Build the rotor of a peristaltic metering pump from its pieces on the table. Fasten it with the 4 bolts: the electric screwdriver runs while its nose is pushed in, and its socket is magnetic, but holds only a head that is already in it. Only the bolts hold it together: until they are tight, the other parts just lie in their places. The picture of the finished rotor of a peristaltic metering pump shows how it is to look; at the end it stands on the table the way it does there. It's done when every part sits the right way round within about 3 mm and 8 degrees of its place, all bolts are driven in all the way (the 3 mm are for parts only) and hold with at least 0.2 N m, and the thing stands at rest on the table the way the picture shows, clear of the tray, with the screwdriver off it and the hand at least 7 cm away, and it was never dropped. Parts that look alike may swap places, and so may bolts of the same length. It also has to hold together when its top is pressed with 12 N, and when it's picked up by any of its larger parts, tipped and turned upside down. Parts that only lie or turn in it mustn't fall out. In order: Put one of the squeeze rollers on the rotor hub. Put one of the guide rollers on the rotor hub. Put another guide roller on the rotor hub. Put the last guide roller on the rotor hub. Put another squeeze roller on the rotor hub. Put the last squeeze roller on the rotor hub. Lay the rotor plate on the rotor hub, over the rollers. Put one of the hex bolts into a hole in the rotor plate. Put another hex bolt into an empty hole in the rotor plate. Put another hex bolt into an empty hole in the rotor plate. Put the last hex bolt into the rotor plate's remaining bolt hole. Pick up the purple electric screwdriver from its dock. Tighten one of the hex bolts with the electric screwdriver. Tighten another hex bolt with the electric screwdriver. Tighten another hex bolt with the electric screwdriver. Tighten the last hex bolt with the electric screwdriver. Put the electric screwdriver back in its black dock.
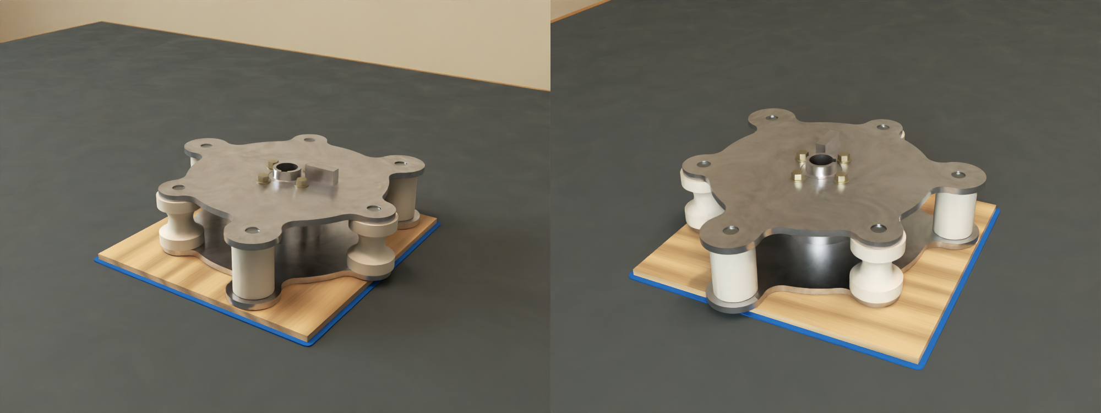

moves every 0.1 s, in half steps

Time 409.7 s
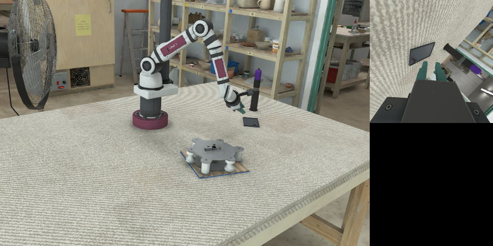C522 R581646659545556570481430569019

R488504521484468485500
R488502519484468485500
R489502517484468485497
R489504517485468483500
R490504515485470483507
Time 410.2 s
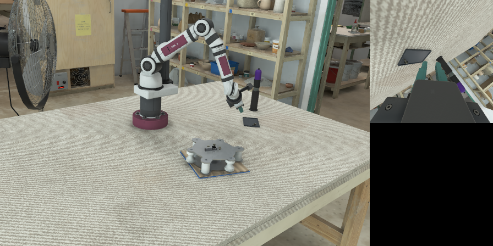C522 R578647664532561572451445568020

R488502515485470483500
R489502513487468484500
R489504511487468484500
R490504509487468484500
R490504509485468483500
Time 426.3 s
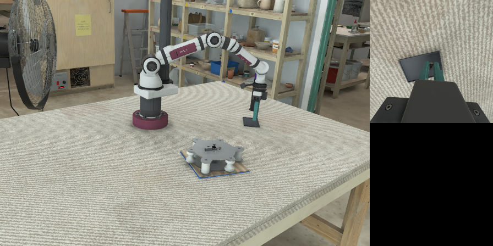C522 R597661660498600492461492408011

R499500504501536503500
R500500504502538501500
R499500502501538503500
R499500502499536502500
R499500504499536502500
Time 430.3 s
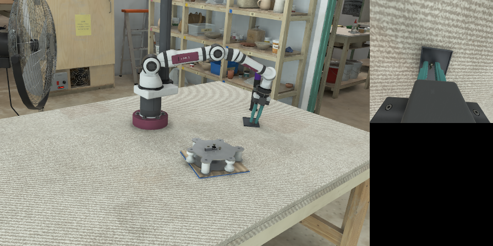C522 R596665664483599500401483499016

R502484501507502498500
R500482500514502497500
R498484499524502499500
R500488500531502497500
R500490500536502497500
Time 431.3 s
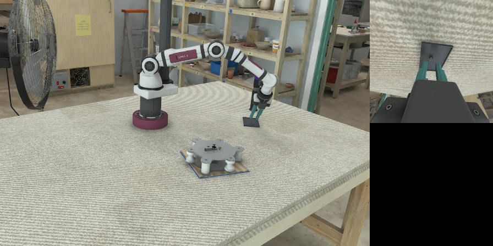C522 R596659665491587548400491497020

R501490498539504494500
R500490500537504493500
R500490500537504493500
R498490499537504493500
R499490497533504493500
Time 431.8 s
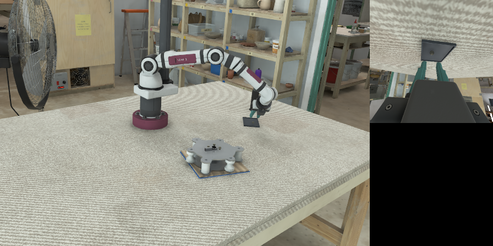C522 R596656665498566575400499499024

R499492497526504493500
R501494498519502495500
R501496498511502498500
hold
R500500500502500501500
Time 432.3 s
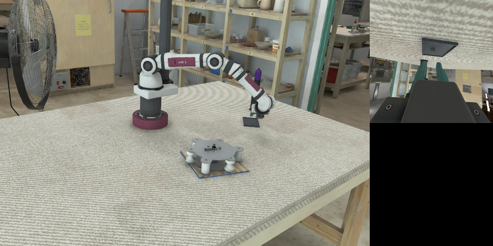C522 R596654665502554584400503501024

hold
hold
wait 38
R499502502500500500503
R499508504
R500516506500500500494
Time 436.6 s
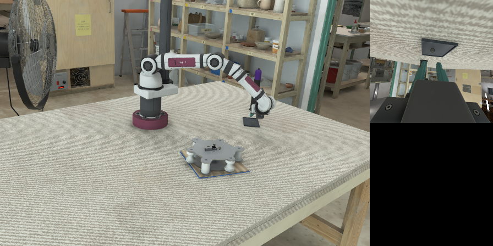C522 R596655665502554584400502501027

R500524506
R500528506500500500489
R500528506
R500524504
R499518502
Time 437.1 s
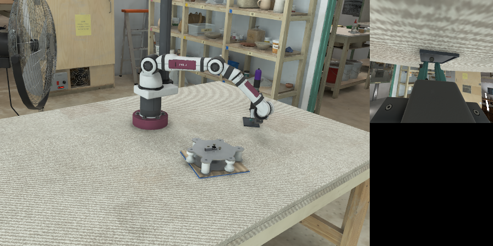C522 R596662667502554584400502501016

R500512500
R500510500
hold
hold
R502500501500500500491
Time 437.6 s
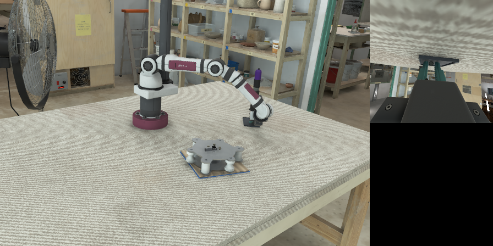C522 R596664667502554584400502501016

hold
R500500500
hold
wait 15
R500498500
R500494500
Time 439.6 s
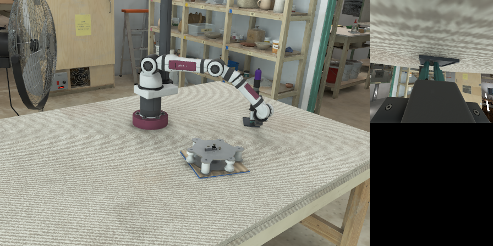C522 R596664667502554584400502501011

R501488498
R500476494499502502500
R501466486499504504500
R499462474495508509500
R501462460490512513500
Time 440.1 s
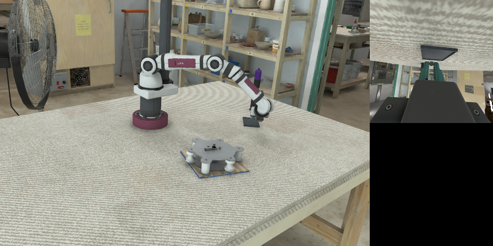C522 R596657664503556583400500504011

R500468444488518519500
R497476435488520521500
R497482430487524523500
R495484429486524525500
R493486429484524524500
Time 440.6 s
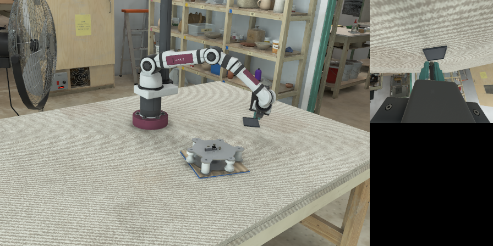C522 R596651647507565575405482525011

R491488430484526524500
R489488429486526525500
R485490428487526523500
R484488431487526523500
R483488433487526523500
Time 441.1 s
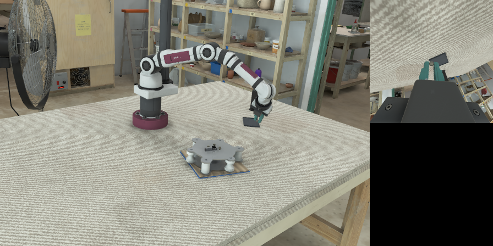C522 R593648630509575566417469547011

R481490433487526523500
R480492434487528523500
R478492434489528524500
R476492435489528524500
R471494435489528522500
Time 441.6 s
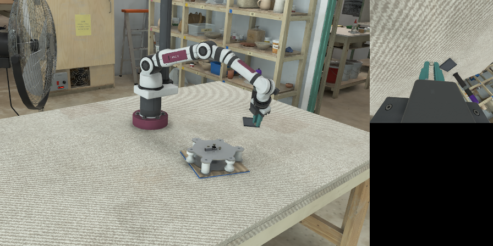C522 R587645610508584554443459571011

R471494437488528521500
R470494439488528521500
R470494439489528522500
R467494442489528522500
R464496443489528522500
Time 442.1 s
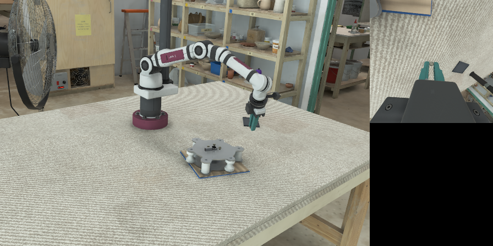C522 R580644595505589546469458585011

R464496443489528522500
R464496443489528522500
R463496447489528522500
R458496447489530522500
R457498449489530522500
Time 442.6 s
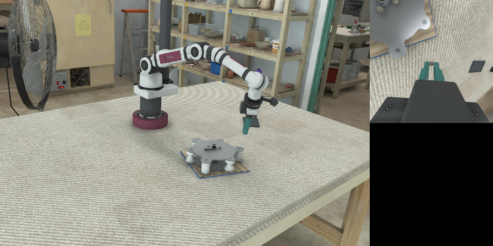C522 R569643580498593537501463593011

R457498451489528522500
R457498451488528521500
R454498452488530519500
R453498454490530520500
R453498456489530522500
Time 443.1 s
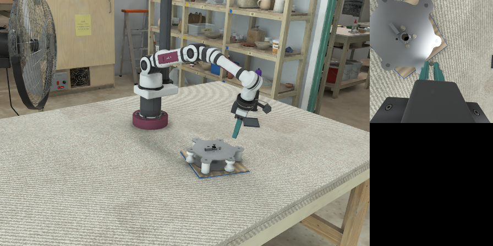C522 R556642566489595530535476590011

R450500457489530522500
R448500458490528520500
R447502460490528520500
R450506463490528520500
R458512471491524518500
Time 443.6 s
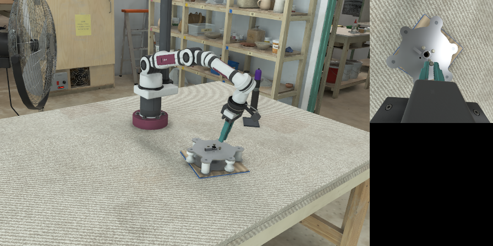C522 R543642555480595526562492578011

R466518476492518514500
R479520483495512509500
R488520491498506506500
R493516495
R498510499
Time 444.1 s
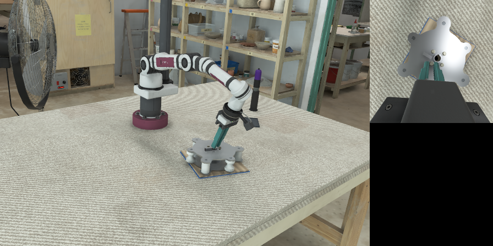C522 R537647551475594525570500572011

R500506500
hold
hold
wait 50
R500504500
R502508501
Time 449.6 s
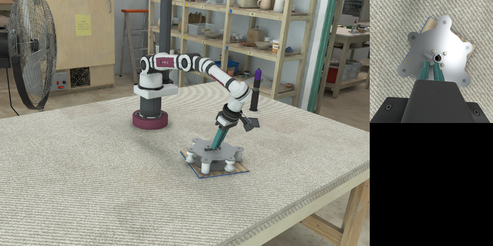C522 R537648551475594525569500572011

R502510501
R500510500
hold
R498504499
R501502498
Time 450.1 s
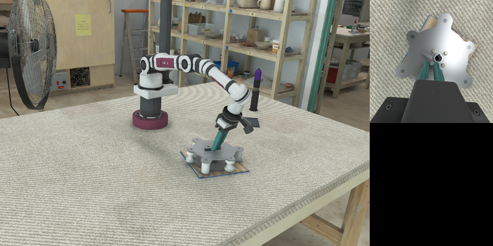C522 R537650551475594525569500572011

hold
hold
R502500501
hold
R499500502
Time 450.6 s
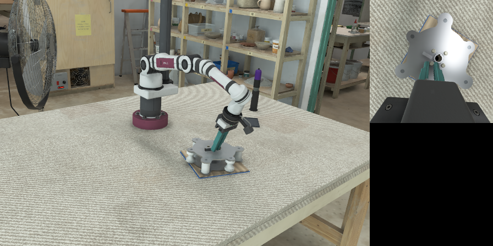C522 R537651551475594525569500572011

R500502500
R500504500
R500504500500502500500
hold
hold
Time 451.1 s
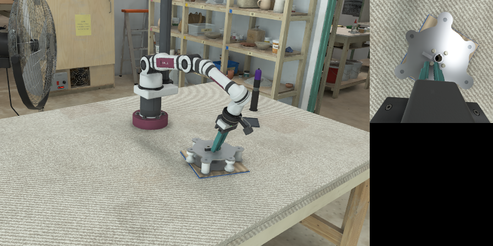C522 R537651551475594525570500571011

hold
hold
hold
hold
R500500500500500500514
R500500500500500500505
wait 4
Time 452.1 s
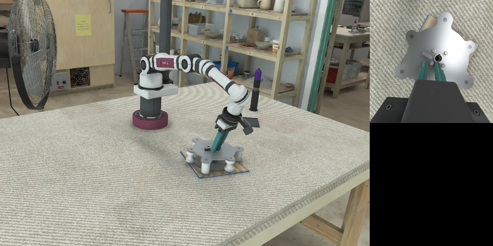C522 R537651551475594525570500571016

hold
hold
hold
hold
hold
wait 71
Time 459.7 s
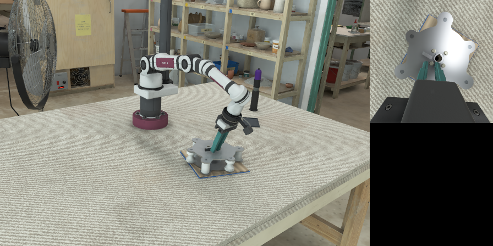C522 R537651551475594525570500571016

R500496500
R500490500
R499482502
R496474505
R493468512500496500505
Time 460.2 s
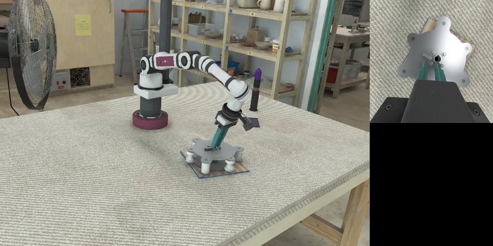C522 R536647552475594524570500572016

R490468526501494498500
R488474542500488496500
R489482556500482496500
R498490561500474494500
R509492559501468492500
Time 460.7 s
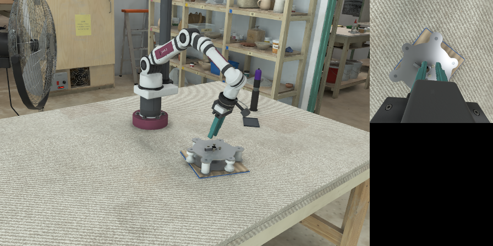C522 R535642564476595519557497582021

R518492554503464493504
R522492549503462493500
R524494544501462492500
R527494541501464492500
R528494539502464490503
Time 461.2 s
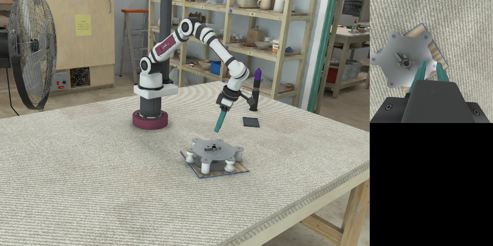C522 R541640576478597512526494596028

R528492539502462490500
R529492537501462492500
R529494537501462492500
R527494534501464492500
R527492534500464494500
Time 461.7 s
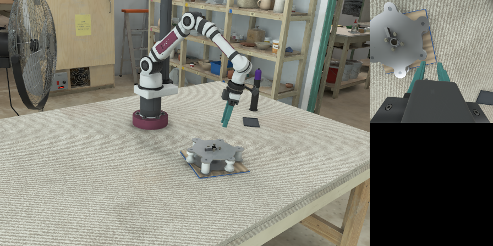C522 R548638585482598505491494599028

R527492534500462494503
R527492536501462492500
R527492536501464492504
R527494536500464494500
R525494535500462494500
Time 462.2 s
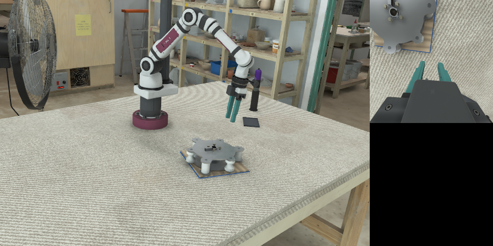C522 R555636594487599499460496592032

R524492537500462494500
R526492538498462493500
R526492538498462493500
R526494538500464494503
R525494540500464494500
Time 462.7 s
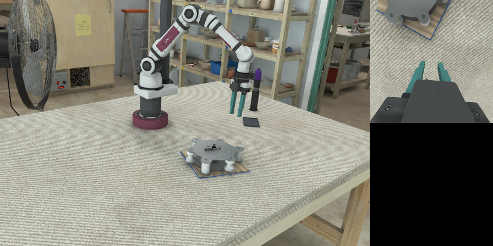C522 R563634605495600494429500570032

R525492540500462496504
R523492539498462495500
R523492539498462493500
R523492541498462493500
R523492541498462495500
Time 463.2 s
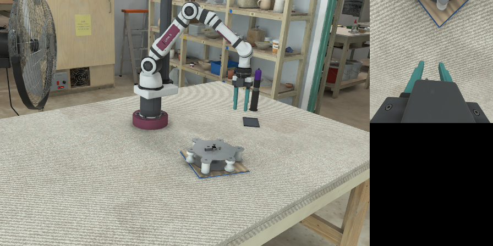C522 R569632614502600491410506544036

R522492543498462495500
R520492542500462496503
R520492542498464495500
R519494544498464495500
R519494544498462495500
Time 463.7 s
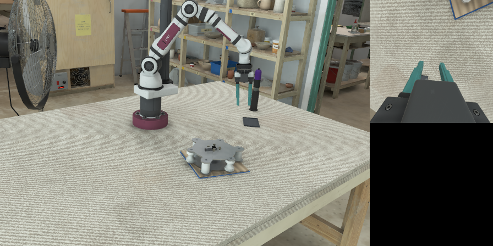C522 R575630627510599490401511507039

R519492544498462495500
R519492546496462494500
R516492547496462494503
R516492547496462494500
R516492547498462495500
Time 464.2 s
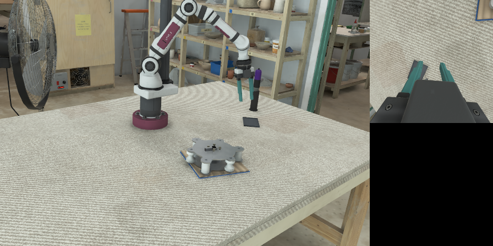C522 R579628637518598490404515476041

R516492547498464495500
R515492549496464494500
R513492550494462493500
R513492550496462494503
R513494550496462494500
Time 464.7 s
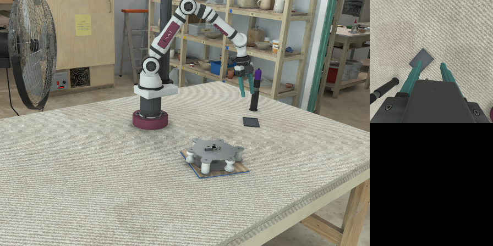C522 R584626652526596493421517441045

R513494550494462493500
R512492552494464493500
R511490554496464494500
R510492553496462494500
R510492553495462492503
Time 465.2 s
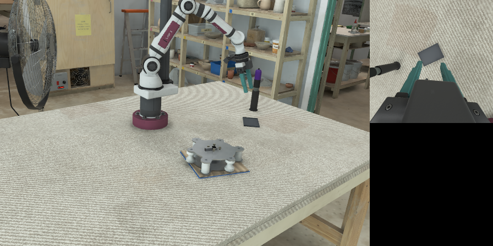C522 R587624664532595497444517419045

R510492553495464492500
R509492555492464493504
R510492557492462493500
R509492559495462492500
R507492559495464492500
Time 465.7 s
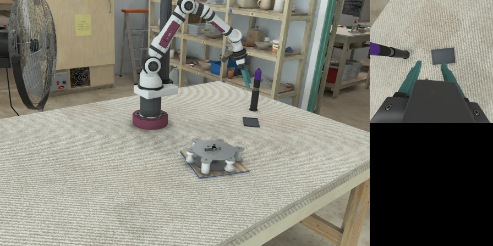C522 R590622681540592504479513403049

R507492559493464491503
R508492561493462491500
R511492566493462491500
R512490569493464491500
R520490570493466491505
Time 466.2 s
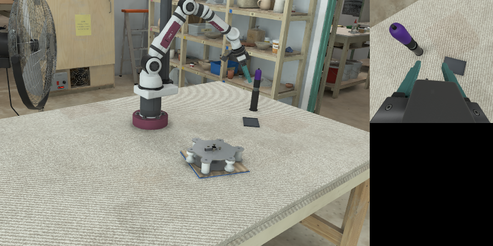C522 R593619698545589510512505401057

R528492573494466489500
R535492571495470490500
R539494565497476492500
R539496549498484495503
R533496532500490496500
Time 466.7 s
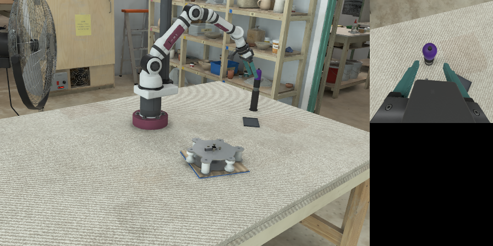C522 R602618714547587516534499406060

R521498517
hold
R504500501
hold
R500500500
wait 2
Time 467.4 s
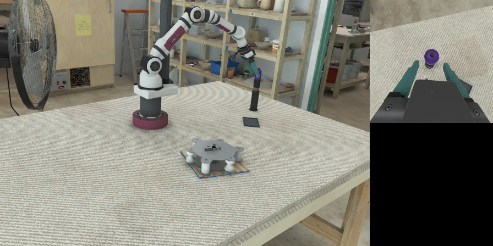C522 R604618715548586517535499406060

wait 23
R504506501
R507512503
R512522507
R516528508
R518532509
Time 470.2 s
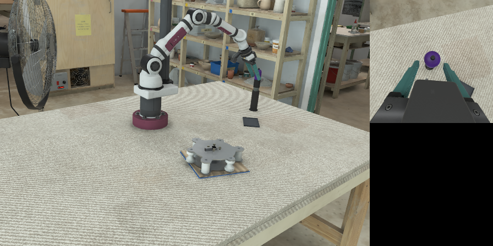C522 R606622717548586517535499406060

R517532506
R515526506
R511520504
R507514503
R504508501
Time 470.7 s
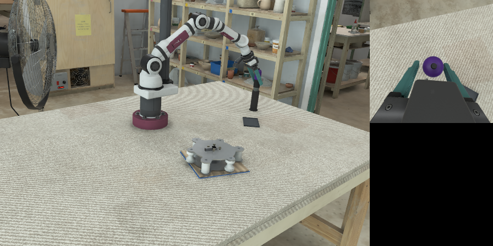C522 R610628718548586517535499406060

R502504501
hold
hold
R500500500500500500460
hold
hold
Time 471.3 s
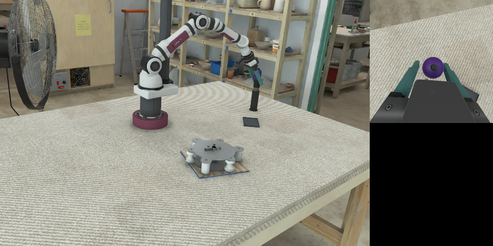C522 R610629718548586517535499406051

hold
hold
hold
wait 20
R500498500
R500494500
